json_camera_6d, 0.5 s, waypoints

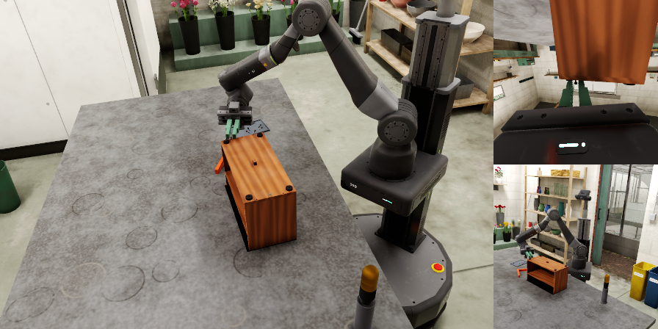R -49 -95 1283, -11 70 -70, 99 3 -12, 10. Base. Camera 867, -8 -81 -59
{"arm": {"position": [-0.049, -0.095, 1.283], "rotation": [0.062, 0.712, 0.699, 0.992, 0.035, -0.123], "gripper": 0.010}, "base": [0.000, 0.000, 0.000]}

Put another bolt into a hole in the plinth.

{"arm": {"position": [-0.051, -0.121, 1.278], "rotation": [0.071, 0.700, 0.711, 0.991, 0.033, -0.131], "gripper": 0.010}, "base": [0.000, 0.000, 0.000]}
